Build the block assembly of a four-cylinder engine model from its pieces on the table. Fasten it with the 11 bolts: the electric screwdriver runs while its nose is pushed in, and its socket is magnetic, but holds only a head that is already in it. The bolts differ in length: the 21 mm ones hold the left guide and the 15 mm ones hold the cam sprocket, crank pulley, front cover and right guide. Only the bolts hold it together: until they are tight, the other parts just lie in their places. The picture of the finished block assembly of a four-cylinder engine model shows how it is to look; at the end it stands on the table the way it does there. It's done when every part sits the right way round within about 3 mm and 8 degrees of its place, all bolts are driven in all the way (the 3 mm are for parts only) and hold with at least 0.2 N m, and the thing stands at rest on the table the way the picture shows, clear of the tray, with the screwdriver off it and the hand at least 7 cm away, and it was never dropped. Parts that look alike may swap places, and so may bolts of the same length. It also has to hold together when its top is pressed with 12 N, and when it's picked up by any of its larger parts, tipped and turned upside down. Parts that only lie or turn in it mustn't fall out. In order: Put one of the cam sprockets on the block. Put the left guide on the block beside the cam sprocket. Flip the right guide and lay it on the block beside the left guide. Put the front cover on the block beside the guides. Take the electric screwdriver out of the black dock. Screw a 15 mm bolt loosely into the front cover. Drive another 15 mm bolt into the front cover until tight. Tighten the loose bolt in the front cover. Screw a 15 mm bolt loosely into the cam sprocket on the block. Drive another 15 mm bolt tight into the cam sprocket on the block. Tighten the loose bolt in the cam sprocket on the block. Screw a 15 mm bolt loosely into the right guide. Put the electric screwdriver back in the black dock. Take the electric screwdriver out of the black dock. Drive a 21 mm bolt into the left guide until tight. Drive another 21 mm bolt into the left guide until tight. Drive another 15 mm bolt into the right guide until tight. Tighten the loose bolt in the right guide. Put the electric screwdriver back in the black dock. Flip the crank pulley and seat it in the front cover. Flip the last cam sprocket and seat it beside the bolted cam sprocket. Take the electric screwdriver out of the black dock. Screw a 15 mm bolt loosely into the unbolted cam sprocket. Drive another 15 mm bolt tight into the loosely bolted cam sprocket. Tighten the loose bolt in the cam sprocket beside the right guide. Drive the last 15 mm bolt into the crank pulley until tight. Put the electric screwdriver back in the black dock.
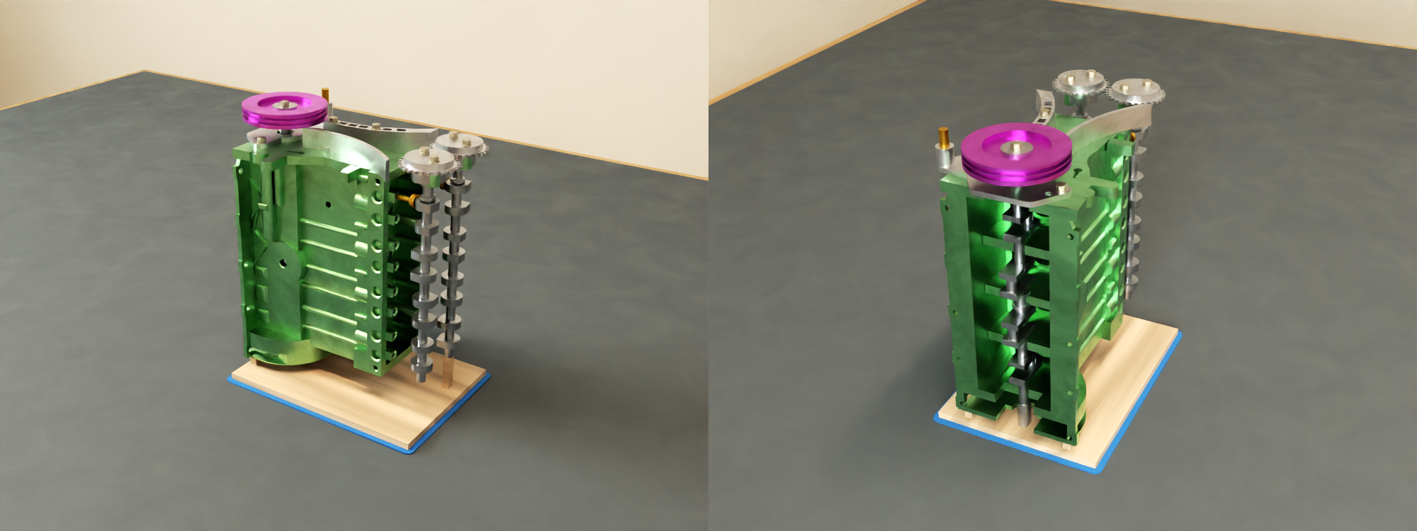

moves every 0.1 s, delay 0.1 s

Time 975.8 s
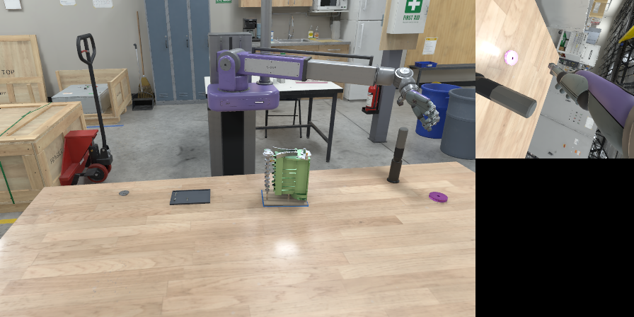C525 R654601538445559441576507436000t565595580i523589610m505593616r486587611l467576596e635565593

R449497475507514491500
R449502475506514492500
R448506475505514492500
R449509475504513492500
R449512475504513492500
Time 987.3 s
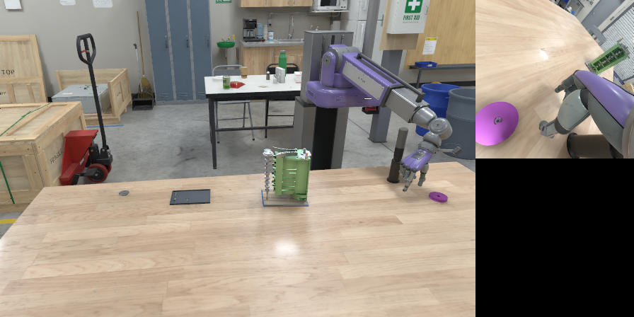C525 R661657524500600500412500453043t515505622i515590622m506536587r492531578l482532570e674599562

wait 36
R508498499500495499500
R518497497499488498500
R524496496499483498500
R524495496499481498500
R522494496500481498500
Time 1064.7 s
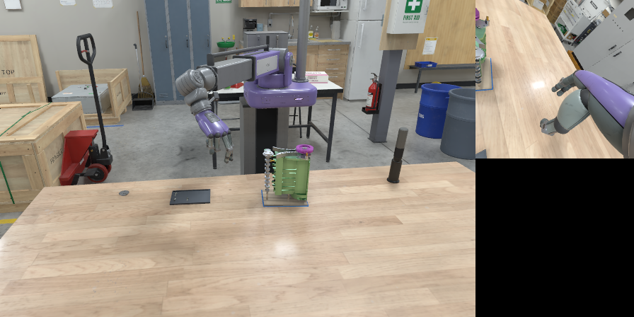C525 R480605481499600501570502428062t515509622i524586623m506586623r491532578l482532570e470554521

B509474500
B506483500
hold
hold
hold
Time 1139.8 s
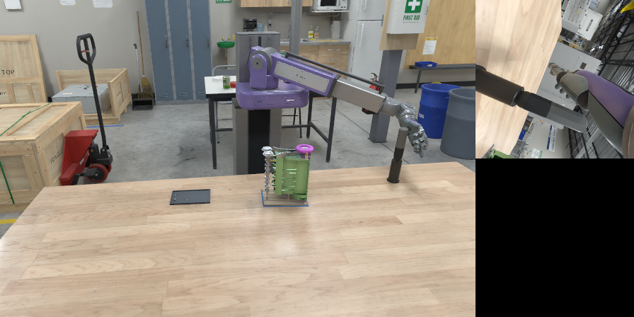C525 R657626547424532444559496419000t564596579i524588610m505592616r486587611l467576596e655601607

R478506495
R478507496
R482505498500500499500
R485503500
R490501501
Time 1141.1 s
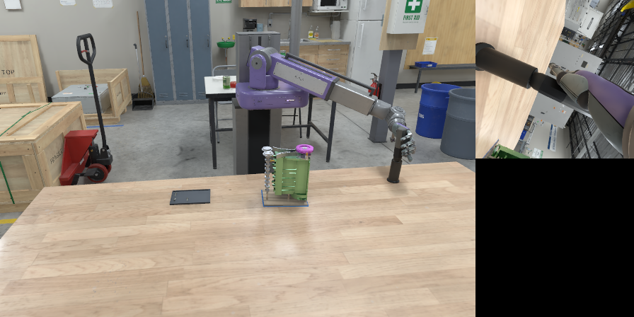C525 R646630545424533444558496419000t564596579i524588610m505592616r486586611l467576596e645603606

Ri499485497m500484496r501484496
Ri499486495m500484495r501485495
Ri499486494m500485494r501486493
Ri500487493m500486493r501487493
Ri500488492m500487491r501488492
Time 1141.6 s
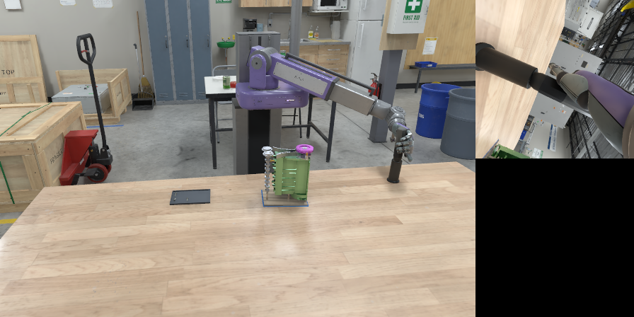C525 R646630545424533444558496419000t564596579i522562602m505564608r488559602l467576596e645603606

Ri500489491m500488490r500488491
Ri499488490m500487489r500488489
Ri500501501m501487488r500488488
Rm500487486r500488486
Ri500500499m500497497r500497497l501496500
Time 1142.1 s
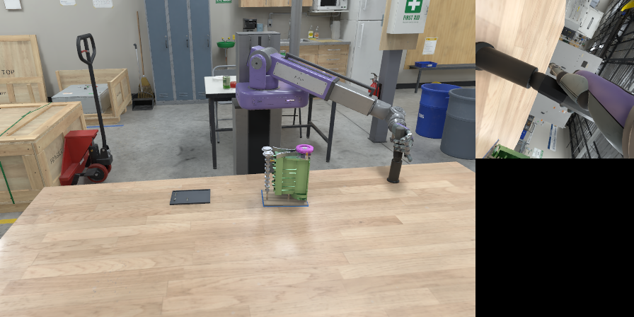C525 R646630545424533444558496419000t564596579i522554596m505544590r489540585l467576596e645603606

Rt499500500i500499499m500500499r500501500
Ri500498498m500500499r500500499l501495499
Rt497501500i500498497r500499498l501495499
Rt495502499i500497496m500499497r500499497l501495499
Rt494503499m500498496r500499497l501495499
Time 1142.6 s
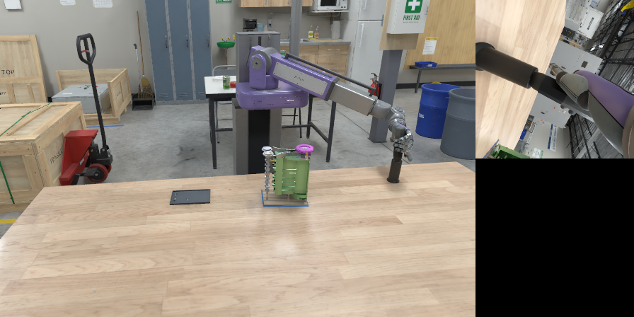C525 R646630545424533444558496419000t561597579i522552593m505543590r489540584l469569595e645603606

Rt495502499i500497496m500498495r500498496l500495499
hold
Ri500497496m500498495
Rt503499501r500498496l501498499
Rt506498501
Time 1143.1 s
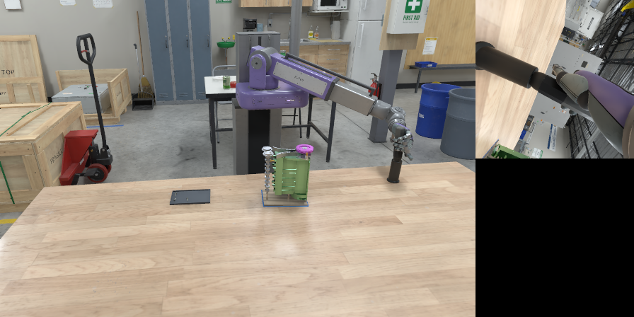C525 R646630545424533444558496419000t557599578i522550592m505542588r489539583l469564594e645603606

Rt507497501i500497496l501498499
Rt504498501l500498499
Rm500498495l500498499
Rl500498499
Rl500498499
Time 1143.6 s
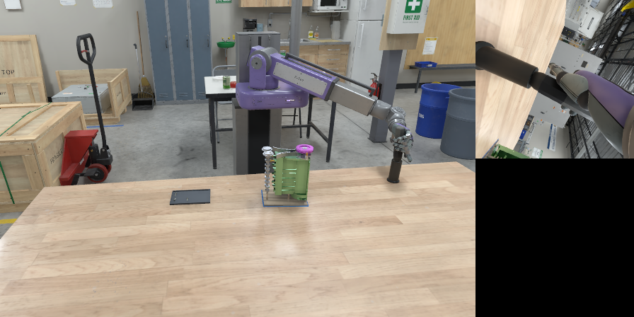C525 R646630545424532444558496419000t565596580i522550591m505542587r489538582l470560592e645603606

Rr500499496l500498499
R500498502l500498499
R499492502
R499485502l500498499
R499475502
R499466501i500497496m500498495r500499496l501498499
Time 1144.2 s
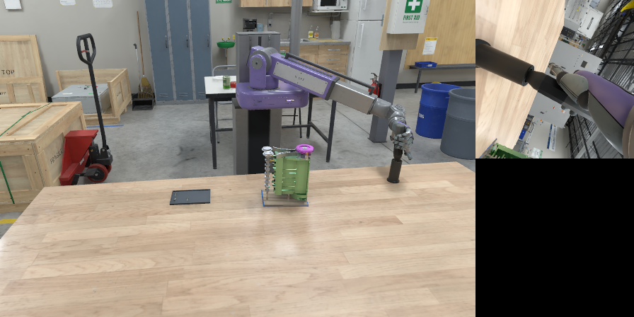C525 R646625545424532444558496419000t565596580i522549591m505541587r489538582l470557590e645599607

R499459500l501498499
R499455500
R499457500r500499496l500498499
R499461501l500498499
R499475501l500498499
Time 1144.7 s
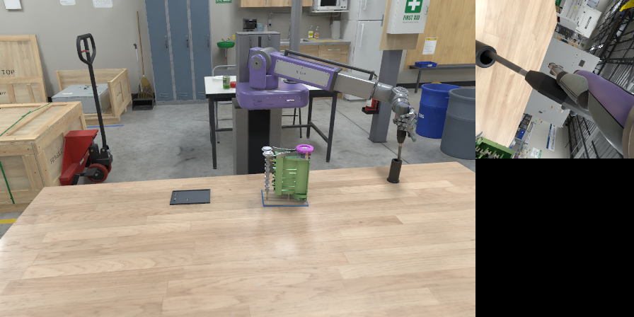C525 R646607545424533444559496419000t565596580i522548590m505540586r489537581l470555589e644585607

R498488501m500498495r500499496l500498499
Rl500498499
R499498500
Rr500499496l501498499
hold
Rl500498499
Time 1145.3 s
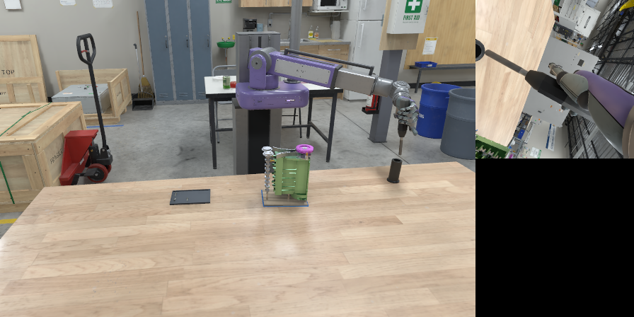C525 R646603545424533444558496419000t565596579i522548590m505540586r489537581l471551588e644580607

Rr500499496l500498499
Rl500498499
Rl500498499
Rl500498499
Rl501499499
Rl501499499
Rl500499498
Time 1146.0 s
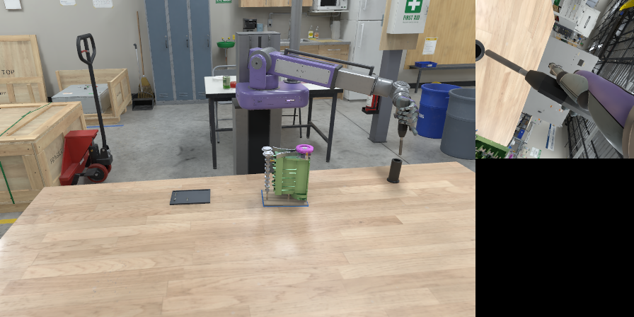C525 R646603545424533444558496419000t565596579i522548590m505540586r489536581l472548586e644580607

hold
Rl500499498
Rl500499498
hold
Rl500499498
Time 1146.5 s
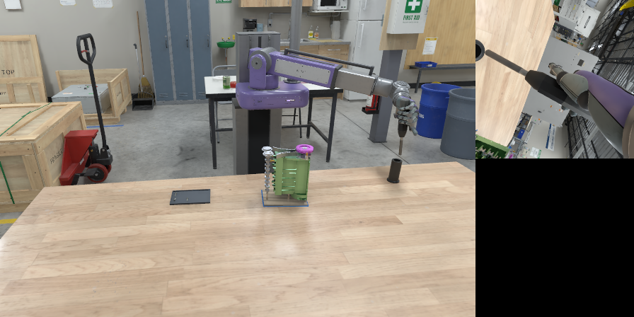C525 R646603545424533444558496419000t565596579i522548590m505540586r489536581l471546582e644580607

hold
Rl500499498
hold
Rl500499498
hold
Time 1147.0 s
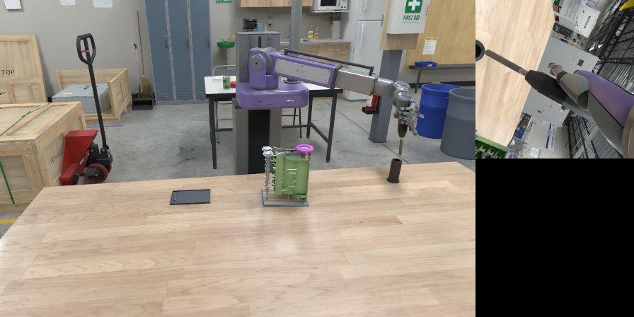C525 R646603545424533444558496419000t565596579i522548590m505540586r489536581l472544579e644580607

Rl500499498
hold
Rl500499498
hold
Rl500499498
hold
Rr500499496l500499498
hold
Ri500497496
hold
Rl500499498
Rm500498495r500499496
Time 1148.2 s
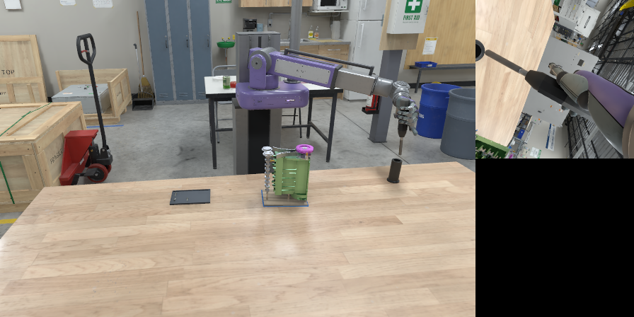C525 R646603545424533444558496419000t565596579i522547590m505540586r489536581l472543576e644580607

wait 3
Rr500499496
hold
hold
Rm500498495
Rr500499495
